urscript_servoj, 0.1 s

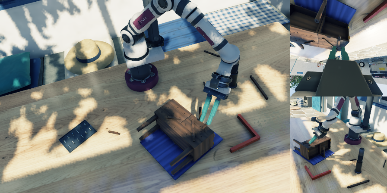R joints -38 39 90 -64 70 -84, 449 157 157, 38 -48 -79, 78 63 -1, 16. Camera 971 -83 947, -67 5 -74, 24 96 -14
servoj([-0.6546, 0.6873, 1.5656, -1.1208, 1.2157, -1.4664])
rq_move(203)

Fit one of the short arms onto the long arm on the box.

servoj([-0.5197, 0.6534, 1.5124, -0.7985, 1.1333, -1.7503])
